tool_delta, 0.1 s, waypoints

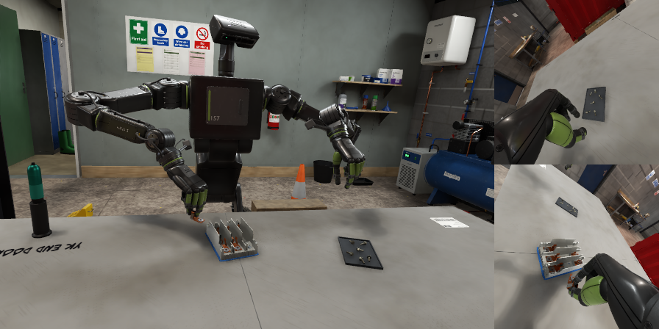R -133 351 781, -1 100 1, 91 1 -42, 0, tips 15 39 125, 16 58 126, 7 44 66, -10 42 59, -21 41 53. L 313 267 869, 0 100 0, -45 0 89, 11, tips 15 -28 125, 15 -65 126, 6 -44 74, -10 -40 65, -22 -39 59. Base. Camera 441, 2 25 97, 100 -6 0

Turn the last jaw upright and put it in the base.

R517572494499500539500t501508497i501492498m500500500r500499500l500499501 L499499499500500500499t500500500i500500500m500500500r500501500l500500499 B500499500
